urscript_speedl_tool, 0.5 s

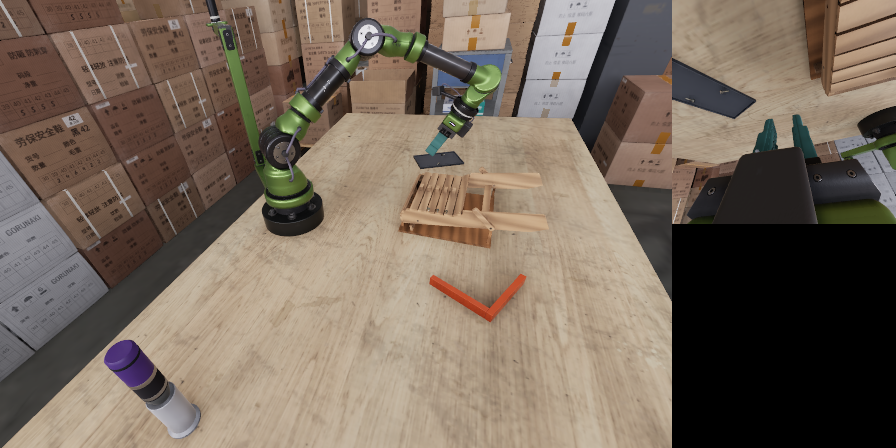R 251 395 865, -44 86 25, -51 -1 -86, 25. Camera 504, -6 60 80, 100 10 0

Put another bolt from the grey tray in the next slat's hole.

speedl(in_tool([-0.004, -0.157, 0.010, -0.40, 0.46, -0.96]), a=5)
rq_move(187)
